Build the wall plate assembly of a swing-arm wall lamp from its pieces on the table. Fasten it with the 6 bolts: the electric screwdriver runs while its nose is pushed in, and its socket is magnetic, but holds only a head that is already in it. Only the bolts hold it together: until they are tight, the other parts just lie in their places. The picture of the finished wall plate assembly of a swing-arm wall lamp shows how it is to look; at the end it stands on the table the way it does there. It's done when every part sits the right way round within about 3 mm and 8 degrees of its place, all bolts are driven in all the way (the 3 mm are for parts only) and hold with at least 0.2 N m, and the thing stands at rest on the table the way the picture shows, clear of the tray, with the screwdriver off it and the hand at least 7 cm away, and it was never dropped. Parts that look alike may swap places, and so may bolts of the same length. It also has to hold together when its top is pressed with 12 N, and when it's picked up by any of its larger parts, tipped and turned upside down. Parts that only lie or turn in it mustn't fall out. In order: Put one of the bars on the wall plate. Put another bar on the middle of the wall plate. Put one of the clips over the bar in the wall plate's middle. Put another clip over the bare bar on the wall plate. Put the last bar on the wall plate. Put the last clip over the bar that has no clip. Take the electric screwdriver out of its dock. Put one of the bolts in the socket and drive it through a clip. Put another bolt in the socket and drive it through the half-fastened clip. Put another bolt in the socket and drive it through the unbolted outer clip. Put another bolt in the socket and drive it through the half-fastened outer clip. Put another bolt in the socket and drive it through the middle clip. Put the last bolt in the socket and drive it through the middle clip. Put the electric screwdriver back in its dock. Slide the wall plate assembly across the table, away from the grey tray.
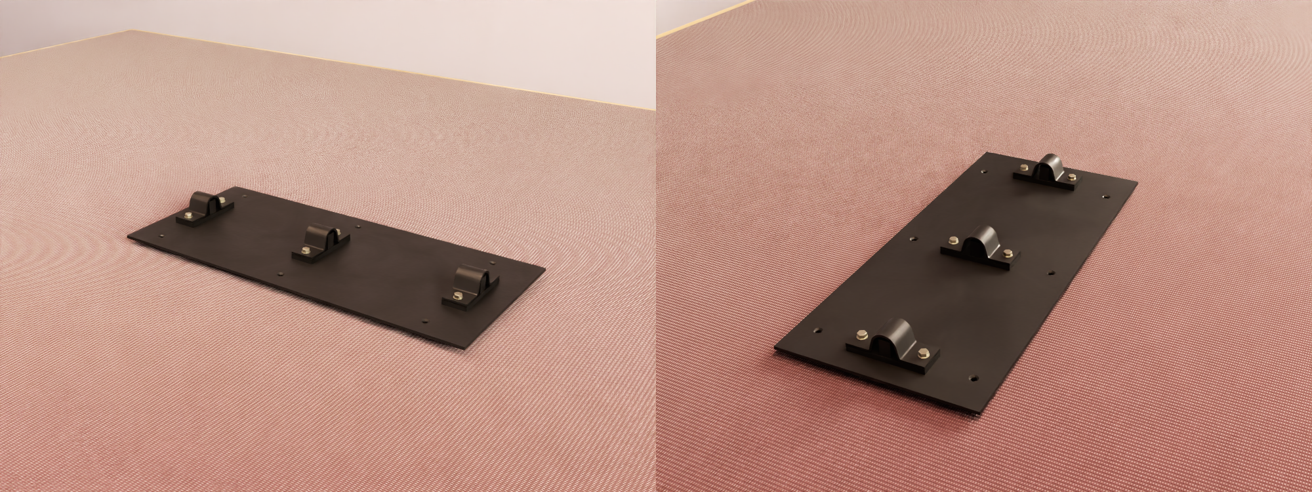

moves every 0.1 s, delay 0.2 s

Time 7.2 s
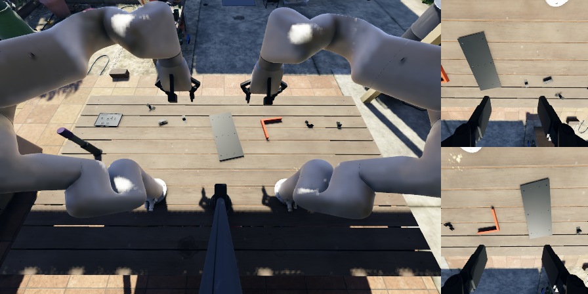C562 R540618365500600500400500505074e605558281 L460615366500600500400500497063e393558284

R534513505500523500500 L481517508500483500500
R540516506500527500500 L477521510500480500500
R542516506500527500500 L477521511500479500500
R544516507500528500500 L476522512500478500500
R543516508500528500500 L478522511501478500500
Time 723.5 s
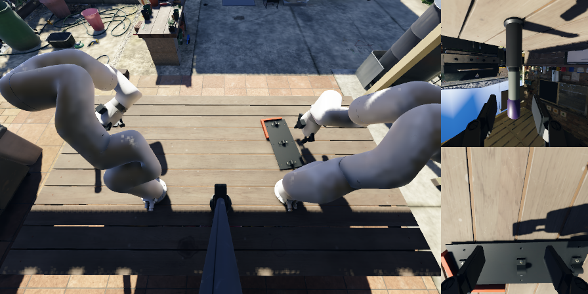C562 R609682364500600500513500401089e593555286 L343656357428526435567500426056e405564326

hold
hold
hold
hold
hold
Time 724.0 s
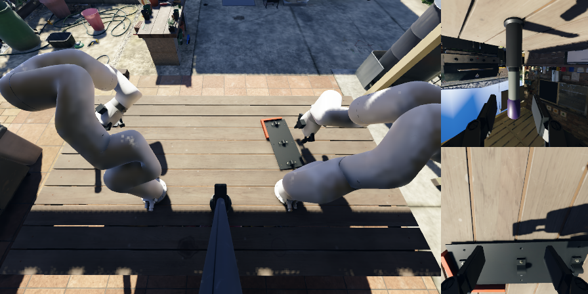C562 R609682364500600500513500401089e593555286 L343656357428526435567500426056e405564326

hold
hold
hold
hold
hold
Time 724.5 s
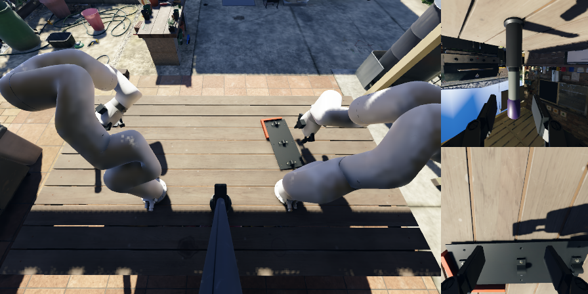C562 R609682364500600500513500401089e593555286 L343656357428526435567500426056e405564326

hold
hold
hold
hold
hold
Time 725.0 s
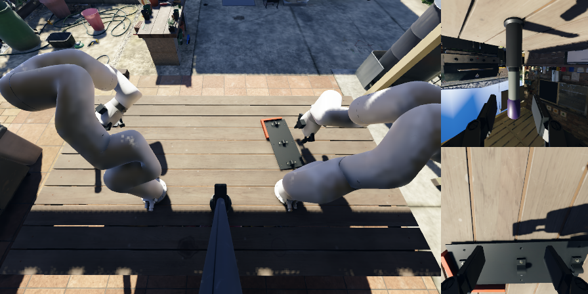C562 R609682364500600500513500401089e593555286 L343656357428526435567500426056e405564326

hold
hold
R501499500
R502497501
R506492502
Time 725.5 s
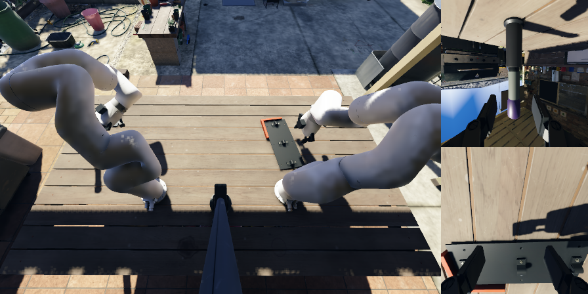C562 R609682364500600500513500401089e593555286 L343656357428526435567500426056e405564326

R511488502
R518483505
R525480507
R530478508e505501497
R533477509
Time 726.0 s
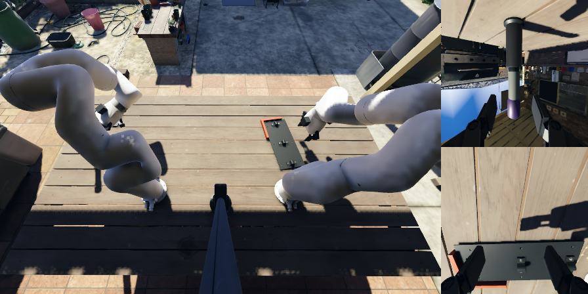C562 R615676366500600500513500401089e595555282 L343656357428526435567500426056e405564326

R535476511
R535477511
R538476512
R537478513
R536478513
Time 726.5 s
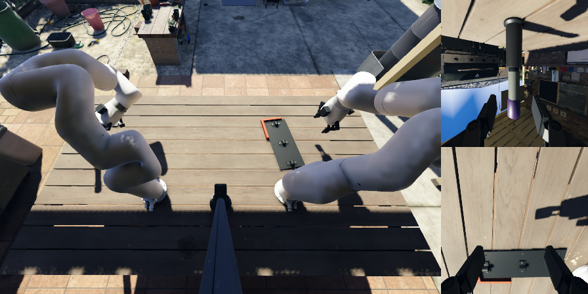C562 R636662372500600500513500401089e595555286 L343656357428526435567500426056e405564326

R533479513
R528482511
R520487508
R514491505
R507495502
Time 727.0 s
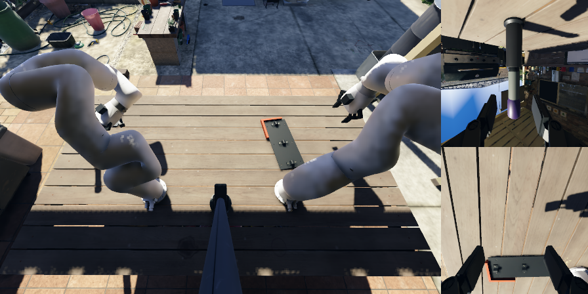C562 R651652378500600500513500401089e590555299 L343656357428526435567500426056e405564326

R503499501
R502500500
hold
hold
hold
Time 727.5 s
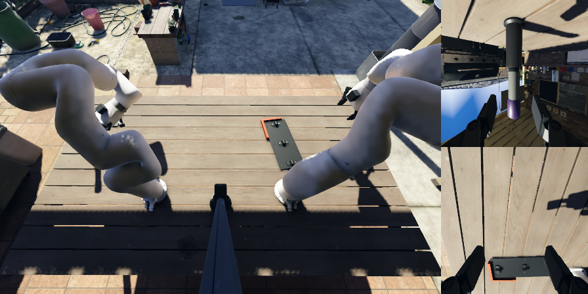C562 R655651379500600500513500401089e589555302 L343656357428526435567500426056e405564326

hold
hold
hold
hold
hold
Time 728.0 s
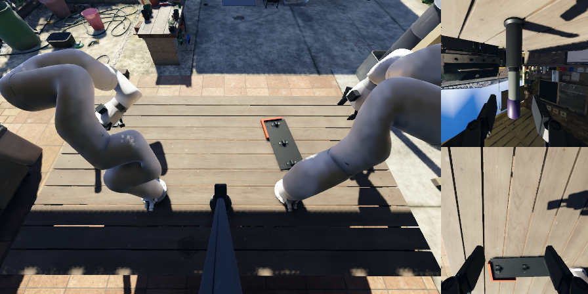C562 R655651379500600500513500401089e589555302 L343656357428526435567500426056e405564326

hold
hold
hold
hold
hold
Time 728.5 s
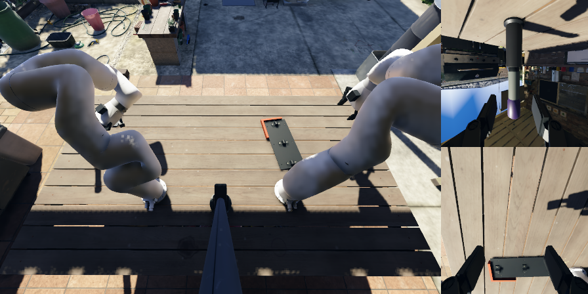C562 R655651379500600500513500401089e589555302 L343656357428526435567500426056e405564326

hold
hold
hold
hold
hold
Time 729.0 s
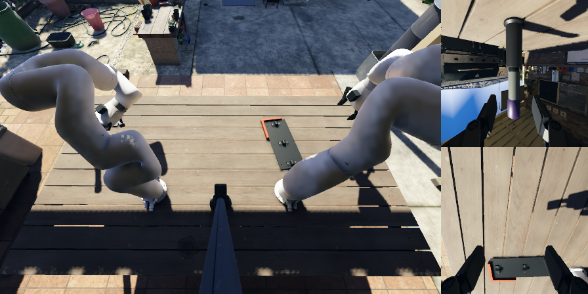C562 R655651379500600500513500401089e589555302 L343656357428526435567500426056e405564326

hold
hold
hold
hold
hold
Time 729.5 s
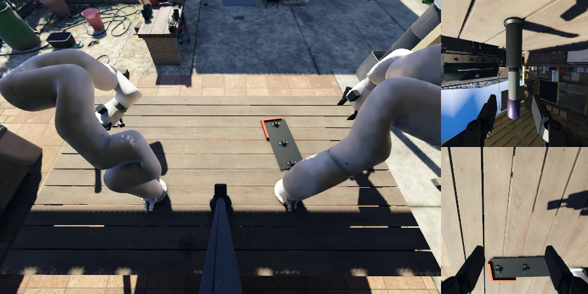C562 R655651379500600500513500401089e589555302 L343656357428526435567500426056e405564326

hold
hold
hold
hold
hold
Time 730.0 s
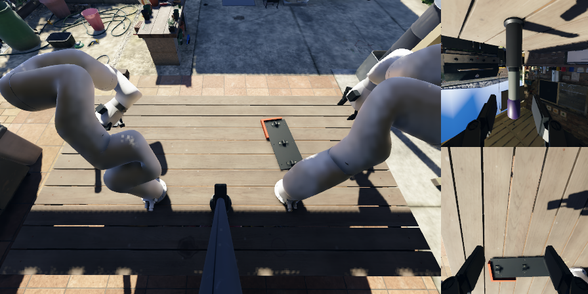C562 R655651379500600500513500401089e589555302 L343656357428526435567500426056e405564326

hold
hold
hold
hold
hold
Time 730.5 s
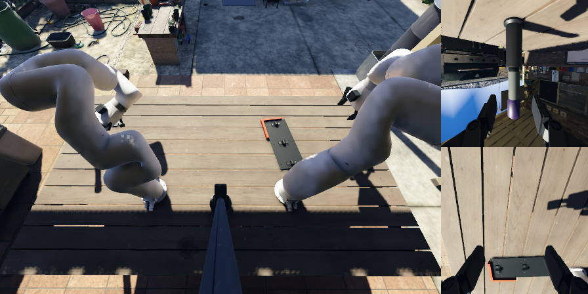C562 R655651379500600500513500401089e589555302 L343656357428526435567500426056e405564326

hold
hold
hold
hold
hold
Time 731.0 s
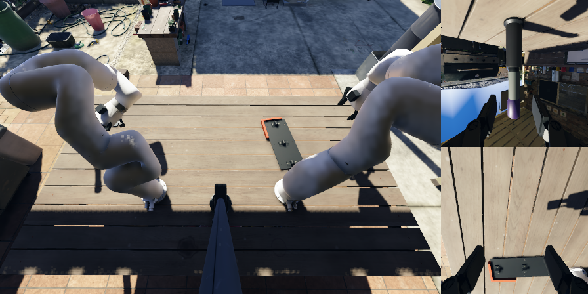C562 R655651379500600500513500401089e589555302 L343656357428526435567500426056e405564326

hold
hold
hold
hold
hold
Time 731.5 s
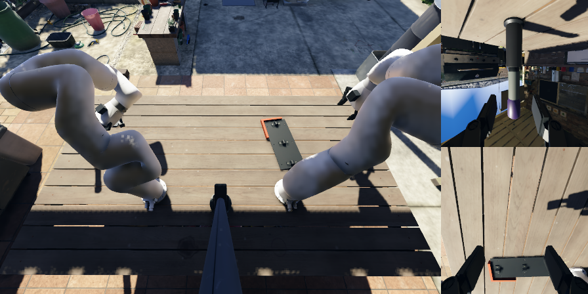C562 R655651379500600500513500401089e589555302 L343656357428526435567500426056e405564326

hold
hold
hold
hold
hold
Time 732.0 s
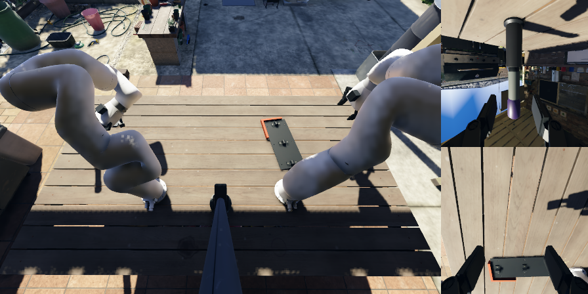C562 R655651379500600500513500401089e589555302 L343656357428526435567500426056e405564326

hold
hold
hold
hold
hold
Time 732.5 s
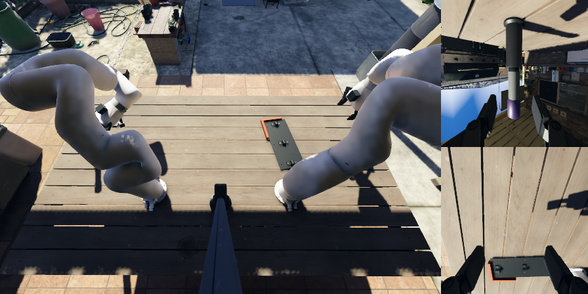C562 R655651379500600500513500401089e589555302 L343656357428526435567500426056e405564326

hold
hold
hold
hold
hold
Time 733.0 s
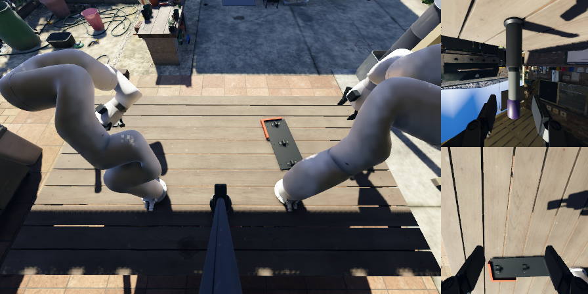C562 R655651379500600500513500401089e589555302 L343656357428526435567500426056e405564326

hold
hold
hold
hold
hold
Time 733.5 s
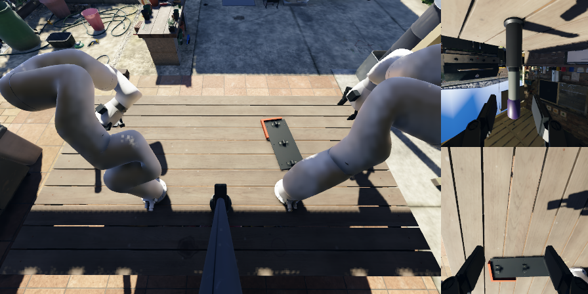C562 R655651379500600500513500401089e589555302 L343656357428526435567500426056e405564326

hold
hold
hold
hold
hold
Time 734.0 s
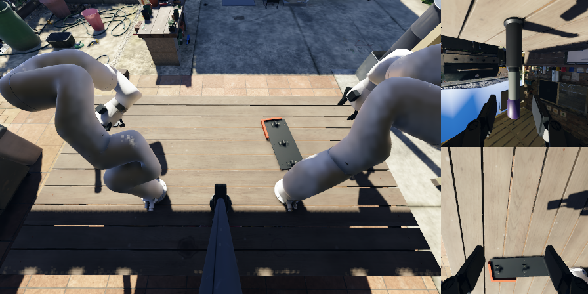C562 R655651379500600500513500401089e589555302 L343656357428526435567500426056e405564326

hold
hold
hold
hold
hold
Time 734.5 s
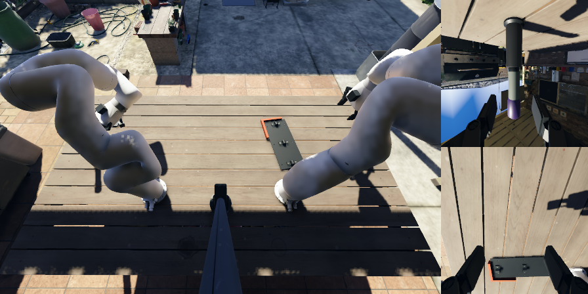C562 R655651379500600500513500401089e589555302 L343656357428526435567500426056e405564326

hold
hold
hold
hold
hold
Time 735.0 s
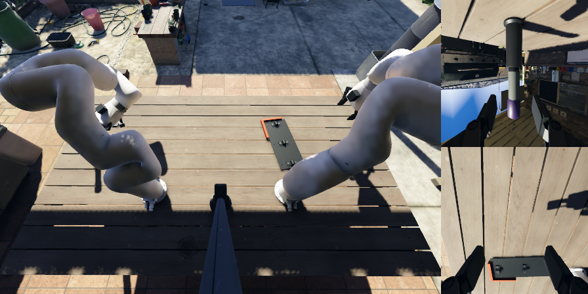C562 R655651379500600500513500401089e589555302 L343656357428526435567500426056e405564326

hold
hold
hold
hold
hold
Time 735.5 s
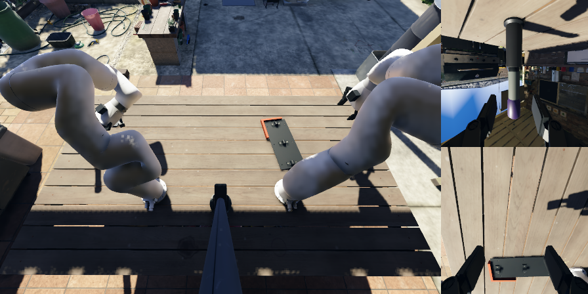C562 R655651379500600500513500401089e589555302 L343656357428526435567500426056e405564326

hold
hold
hold
hold
hold
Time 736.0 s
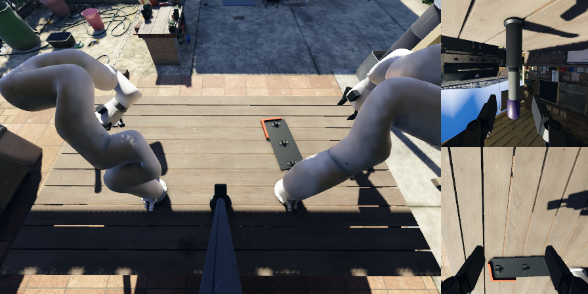C562 R655651379500600500513500401089e589555302 L343656357428526435567500426056e405564326

hold
hold
hold
hold
hold
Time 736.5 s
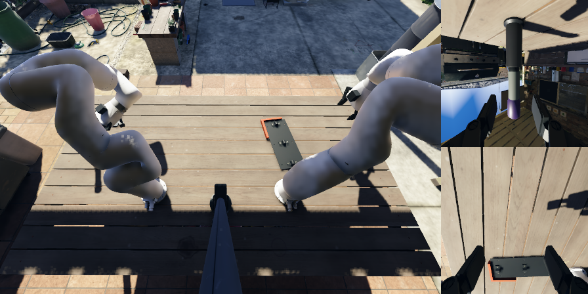C562 R655651379500600500513500401089e589555302 L343656357428526435567500426056e405564326

hold
hold
hold
hold
hold
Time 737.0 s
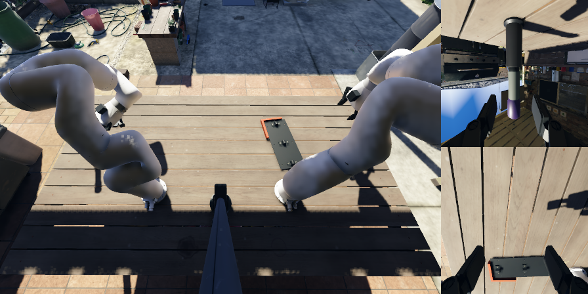C562 R655651379500600500513500401089e589555302 L343656357428526435567500426056e405564326

hold
hold
hold
hold
hold
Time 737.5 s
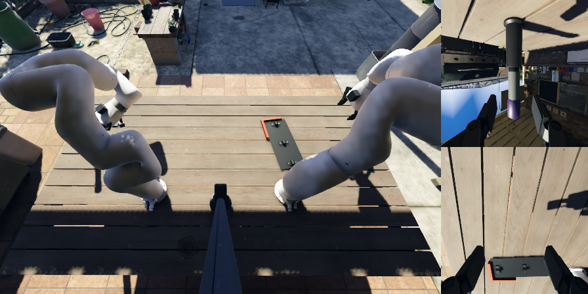C562 R655651379500600500513500401089e589555302 L343656357428526435567500426056e405564326

hold
hold
hold
hold
hold
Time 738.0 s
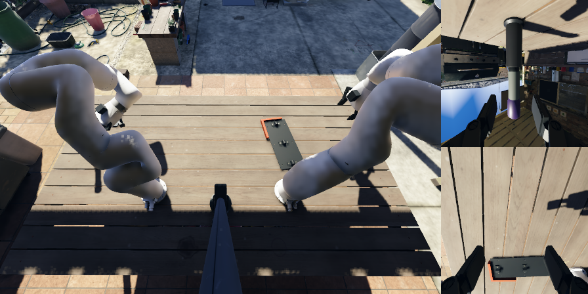C562 R655651379500600500513500401089e589555302 L343656357428526435567500426056e405564326

hold
hold
hold
hold
hold
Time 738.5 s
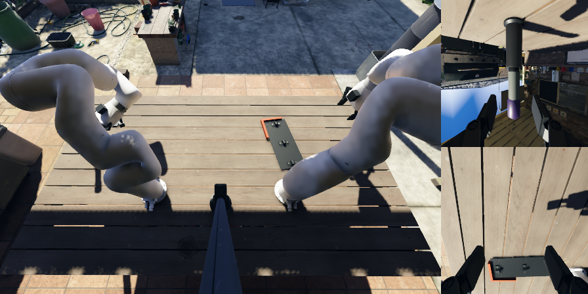C562 R655651379500600500513500401089e589555302 L343656357428526435567500426056e405564326

hold
hold
hold
hold
hold
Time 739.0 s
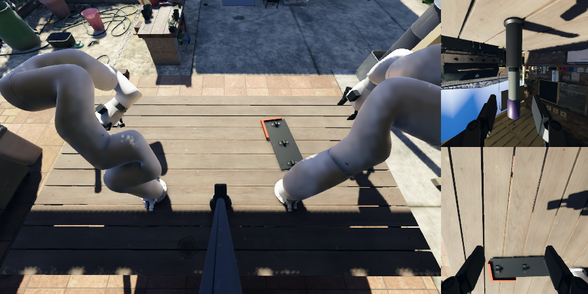C562 R655651379500600500513500401089e589555302 L343656357428526435567500426056e405564326

hold
hold
hold
hold
hold
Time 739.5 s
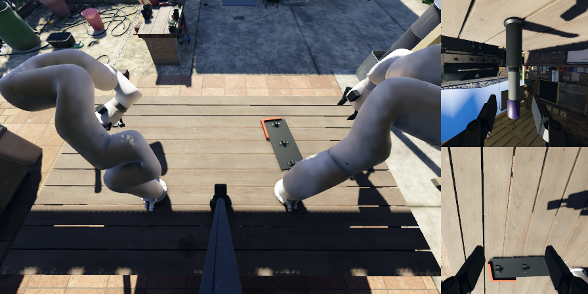C562 R655651379500600500513500401089e589555302 L343656357428526435567500426056e405564326

hold
hold
hold
hold
hold
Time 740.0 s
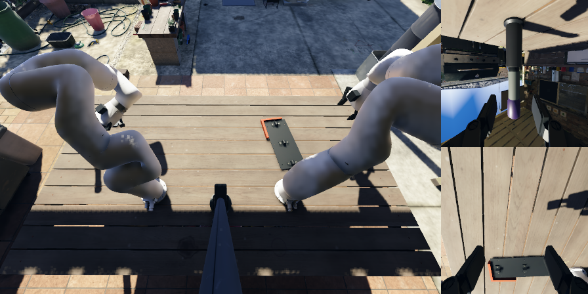C562 R655651379500600500513500401089e589555302 L343656357428526435567500426056e405564326

hold
hold
hold
hold
hold
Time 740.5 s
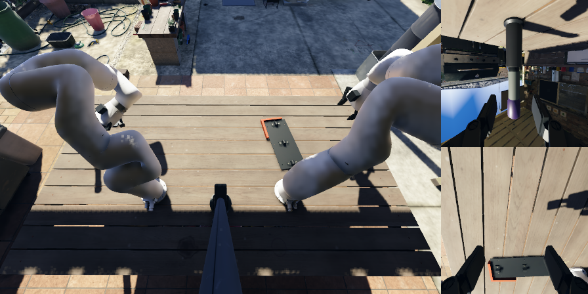C562 R655651379500600500513500401089e589555302 L343656357428526435567500426056e405564326

hold
hold
hold
hold
hold
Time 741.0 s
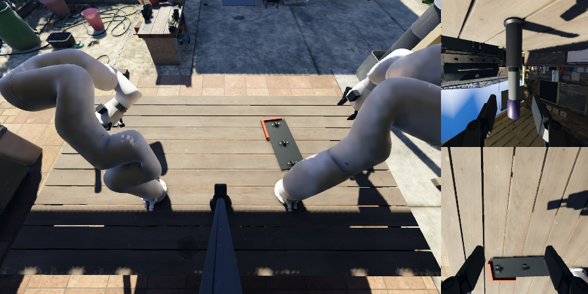C562 R655651379500600500513500401089e589555302 L343656357428526435567500426056e405564326

hold
hold
hold
hold
hold
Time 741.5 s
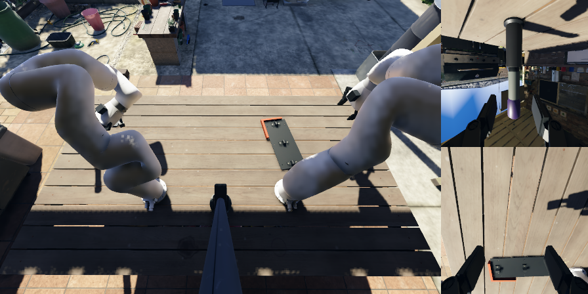C562 R655651379500600500513500401089e589555302 L343656357428526435567500426056e405564326

done
